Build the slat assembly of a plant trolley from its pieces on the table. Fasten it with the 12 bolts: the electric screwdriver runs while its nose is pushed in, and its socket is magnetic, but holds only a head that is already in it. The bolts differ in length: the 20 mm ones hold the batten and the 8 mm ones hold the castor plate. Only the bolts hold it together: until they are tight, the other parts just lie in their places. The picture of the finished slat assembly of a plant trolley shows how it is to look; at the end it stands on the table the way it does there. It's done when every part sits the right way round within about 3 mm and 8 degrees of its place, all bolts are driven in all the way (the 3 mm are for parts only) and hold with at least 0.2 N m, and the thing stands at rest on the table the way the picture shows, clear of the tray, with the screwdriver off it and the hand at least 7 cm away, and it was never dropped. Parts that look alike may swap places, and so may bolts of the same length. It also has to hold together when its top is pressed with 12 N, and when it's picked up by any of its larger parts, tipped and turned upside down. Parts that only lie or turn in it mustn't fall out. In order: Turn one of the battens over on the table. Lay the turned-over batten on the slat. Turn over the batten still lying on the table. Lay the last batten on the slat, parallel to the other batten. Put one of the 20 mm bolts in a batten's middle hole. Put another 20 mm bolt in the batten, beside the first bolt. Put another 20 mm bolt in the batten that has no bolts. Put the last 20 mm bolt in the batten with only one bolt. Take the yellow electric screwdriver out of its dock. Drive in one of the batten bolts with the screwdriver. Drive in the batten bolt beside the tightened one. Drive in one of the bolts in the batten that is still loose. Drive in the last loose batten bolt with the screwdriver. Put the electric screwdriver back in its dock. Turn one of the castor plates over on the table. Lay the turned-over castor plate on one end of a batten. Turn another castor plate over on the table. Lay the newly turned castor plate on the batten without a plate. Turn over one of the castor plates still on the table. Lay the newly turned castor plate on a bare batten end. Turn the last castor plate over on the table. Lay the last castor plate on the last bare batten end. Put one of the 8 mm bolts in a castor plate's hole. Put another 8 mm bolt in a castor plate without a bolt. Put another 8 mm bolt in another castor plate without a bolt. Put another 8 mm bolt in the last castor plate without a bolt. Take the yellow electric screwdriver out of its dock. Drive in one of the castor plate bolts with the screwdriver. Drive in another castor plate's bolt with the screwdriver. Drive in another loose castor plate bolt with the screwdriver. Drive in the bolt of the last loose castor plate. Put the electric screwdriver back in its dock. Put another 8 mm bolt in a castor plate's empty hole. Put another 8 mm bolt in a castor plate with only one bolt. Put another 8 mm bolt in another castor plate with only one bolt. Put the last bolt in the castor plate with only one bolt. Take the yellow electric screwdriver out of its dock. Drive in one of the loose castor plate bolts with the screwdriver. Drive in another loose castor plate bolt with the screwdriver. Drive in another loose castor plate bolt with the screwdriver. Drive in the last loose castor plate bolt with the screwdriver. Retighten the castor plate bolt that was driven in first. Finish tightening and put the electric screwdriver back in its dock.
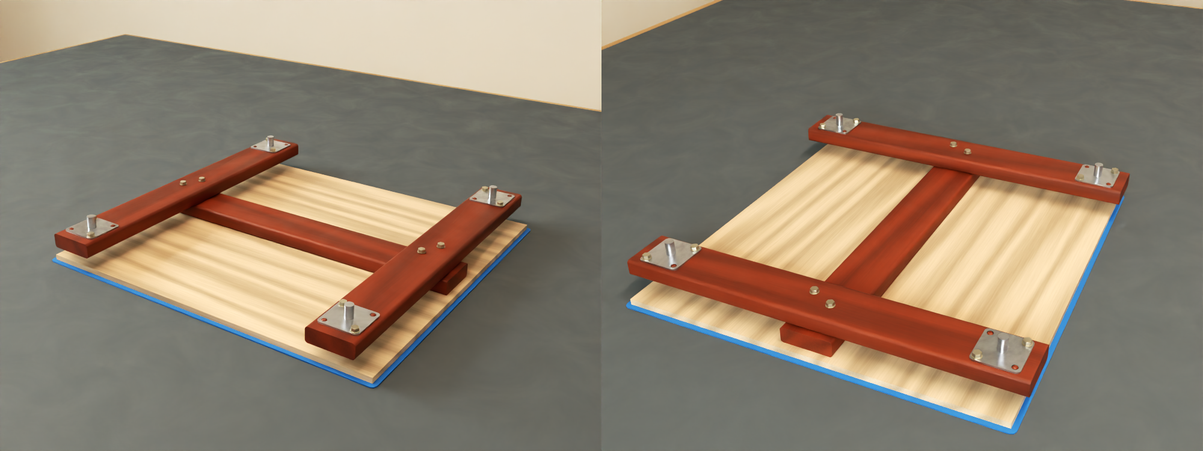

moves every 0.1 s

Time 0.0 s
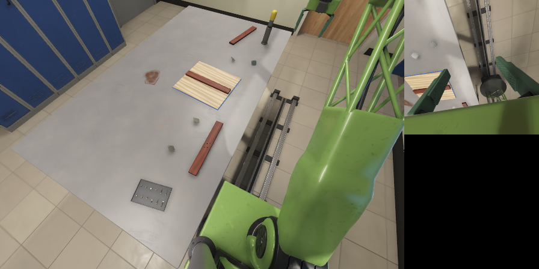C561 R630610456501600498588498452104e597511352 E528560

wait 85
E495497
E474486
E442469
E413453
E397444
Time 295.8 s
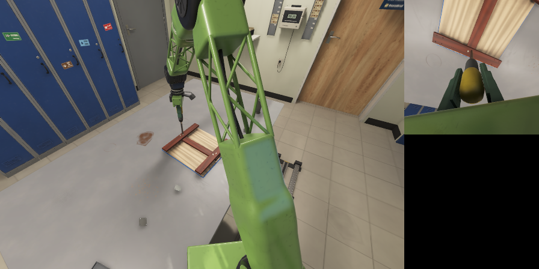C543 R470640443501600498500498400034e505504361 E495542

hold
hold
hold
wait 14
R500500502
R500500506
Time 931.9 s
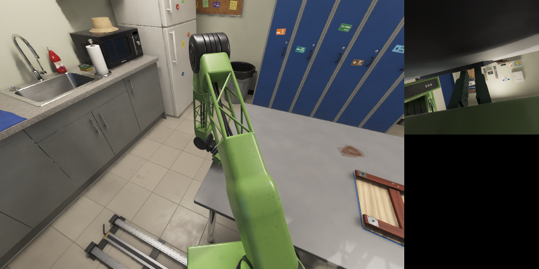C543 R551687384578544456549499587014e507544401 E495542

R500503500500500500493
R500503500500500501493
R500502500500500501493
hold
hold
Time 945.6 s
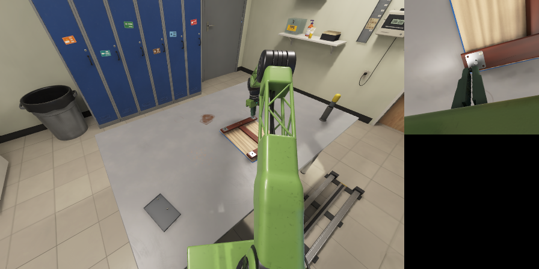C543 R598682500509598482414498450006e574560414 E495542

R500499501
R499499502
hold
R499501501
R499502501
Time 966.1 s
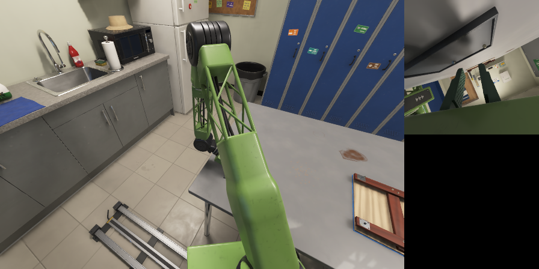C543 R555680385584547475538479590029e505536394 E495542

R493505483485488501500
R495504489490492501500
R498502494495496500500
R500500498499499500500
hold
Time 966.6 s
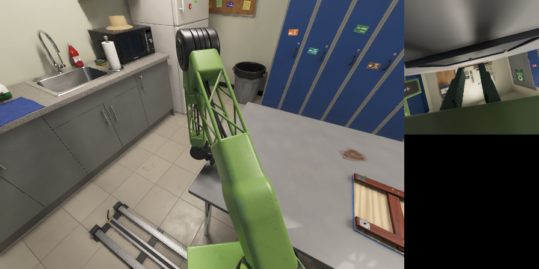C543 R552683378588544481522499598029e498539394 E495542

hold
hold
hold
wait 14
R500501500500500500488
R503504500500501500500
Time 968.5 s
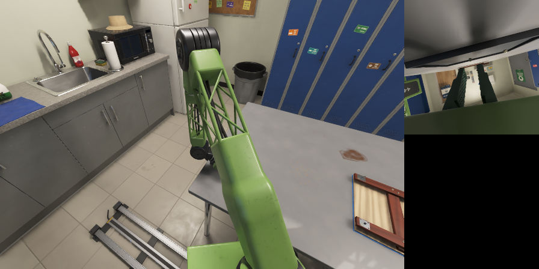C543 R552683378587545481522498597017e498539394 E495542

R506506500500502500490
R506506500
R503505500
R501505500
R501505500
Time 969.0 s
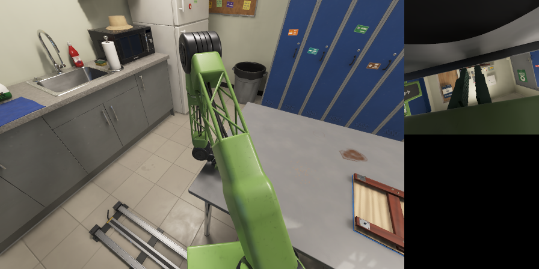C543 R554686378587545479524499597014e500542397 E495542

R501504500
R501503500
hold
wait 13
R500502500500501500486
hold
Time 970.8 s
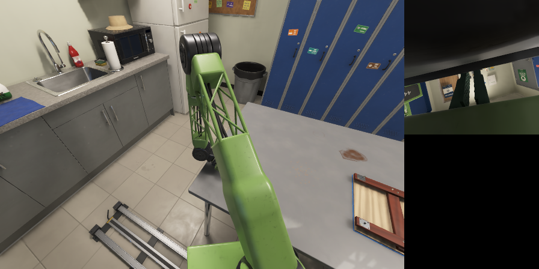C543 R555687378587544478525499597007e500544398 E495542

hold
hold
hold
R500498500
R500493500
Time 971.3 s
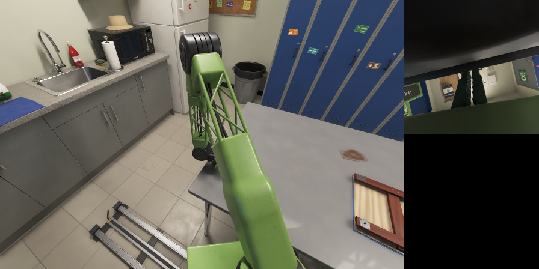C543 R555686378587544478525499597006e500543398 E495542

R501489500
R500489500
R500493500
R500497500
hold
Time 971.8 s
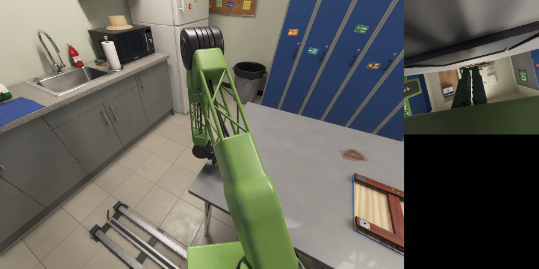C543 R555682378587544478525499597006e501539395 E495542

hold
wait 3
R500498500
R500490500
R500481501
R500473501
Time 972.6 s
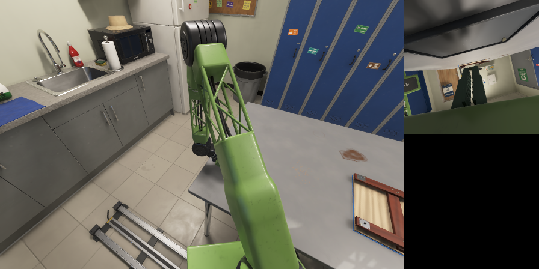C543 R555676378587545478525499597006e502534392 E495542

R500471500
R500476500
R500484500
R500493500
hold
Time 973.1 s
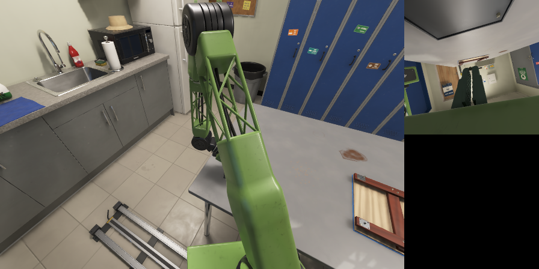C543 R555667378587545478525499597006e505524384 E495542

hold
hold
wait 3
B501501497
B503504490
B506509483
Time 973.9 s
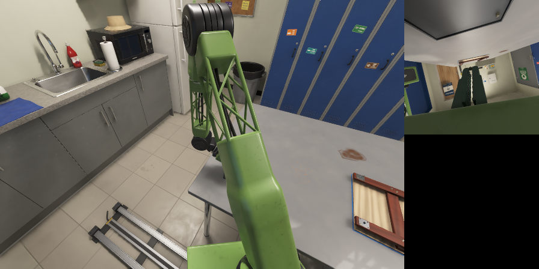C543 R555667378587544478525499597006e505524384 E495542

B508512476
B510516469
B512520462
B514524456
B515528450
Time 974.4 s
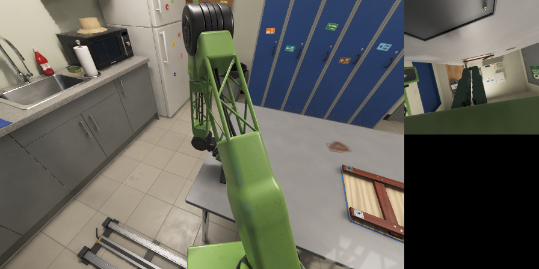C543 R555667378587544478525499597006e505524384 E495542

B516532444
B517537439
B516542434
B515546430
B514550427
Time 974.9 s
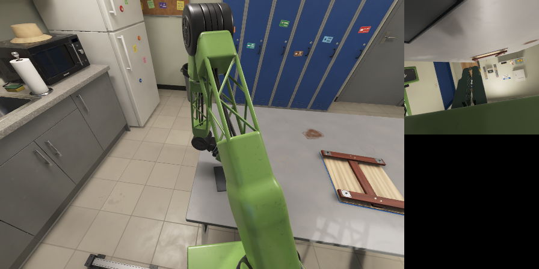C543 R555667378587544478525499597006e505524384 E495542

B512554424
B509557421
B505558420
B502560419
R499500500500499500500 B498560418
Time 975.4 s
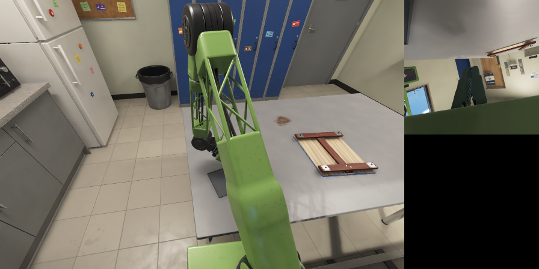C543 R555667378587545478525499597006e505524384 E495542

B494560418
B491558420
B488556422
B485552424
B482548426
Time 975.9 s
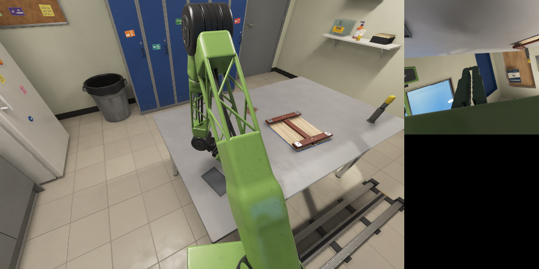C543 R555667378587544479524499597006e505524384 E495542

B481544429
B480540434
B479536439
B480531443
B482526449
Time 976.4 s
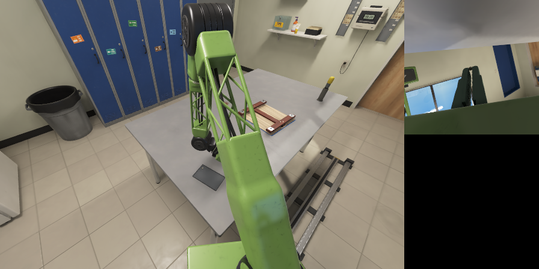C543 R555667378587544479524499597006e505524384 E495542

B484521455
B485517461
B487514468
B490511475
B493507482
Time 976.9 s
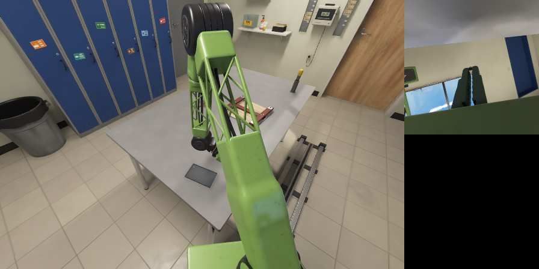C543 R555667378587544479524499597006e505524384 E495542

B496504489
hold
hold
hold
hold
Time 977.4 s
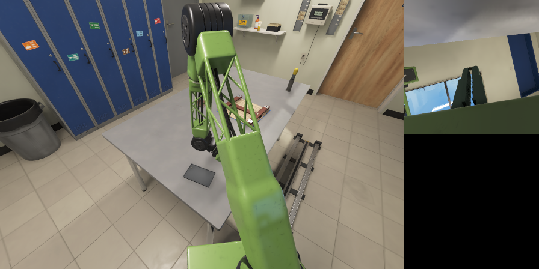C543 R555667378587544479524499597006e505524384 E495542

hold
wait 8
R500500501501501500500
R502499505505504500500
R504499511510508500500
R506499517515513500500
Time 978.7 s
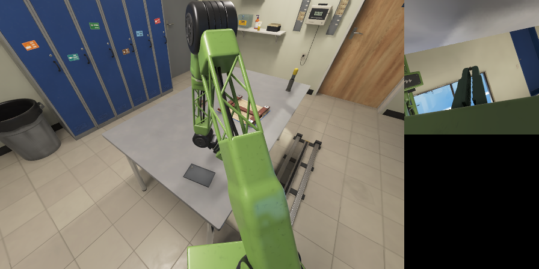C543 R556667382585547476533488594006e507523384 E495542

R508499521519517500500
R509498524521519499500
R509498525522519499500
R509498526522519499500
R509497526521520499500
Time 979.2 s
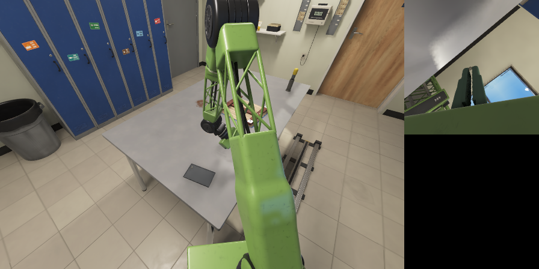C543 R560666394576556468560457567006e521519384 E495542

R509499527521520498500
R510501526520520497500
R510501527520521497500
R509502528520521498500
R509502529519521498500
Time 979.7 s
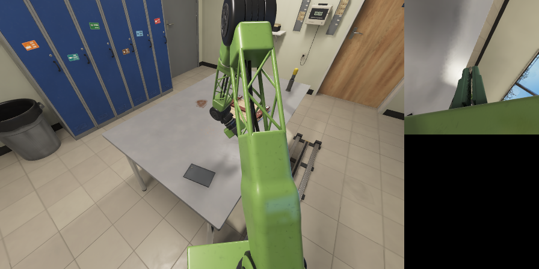C543 R565666411564568463576436512006e532518385 E495542

R509502530518522497500
R509502530518522497500
R509502530518522497500
R510503530518523497500
R510504531517524497500
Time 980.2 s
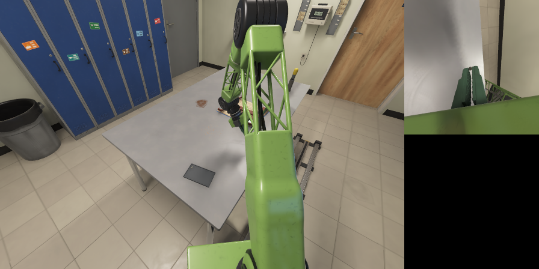C543 R571667429551577462564436457006e542521388 E495542

R509503531517524498500
R510503530517523498500
R511504530516524497500
R511506532515525497500
R510506532515524498500
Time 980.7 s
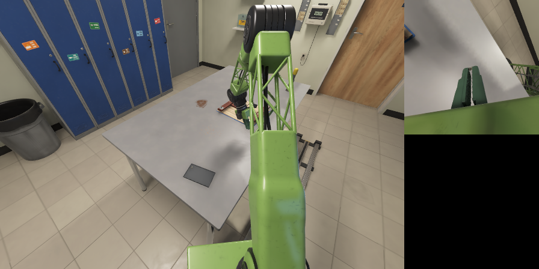C543 R577669446538586466530454417006e551525392 E495542

R510504532515525498500
R510505533514525498500
R510507534513525499500
R511506534513526499500
R511507534513526499500
